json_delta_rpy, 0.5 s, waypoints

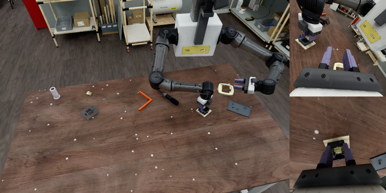R 490 4 808, -4 6 -100, -64 77 7, 31. L 443 197 961, -43 -87 -26, -88 32 36, 34. Base. Camera 1288 -386 1824, -66 -1 -75, 1 100 -2

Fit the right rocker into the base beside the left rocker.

{"right": {"grip": 0.49}, "left": {"position": {"x": 0.1, "y": -0.1, "z": 0.0}, "rotation": {"roll": 0.1, "pitch": 0.0, "yaw": 0.0}}, "base": {"forward": 0.2, "left": 0.0, "turn_left": 0.0}}
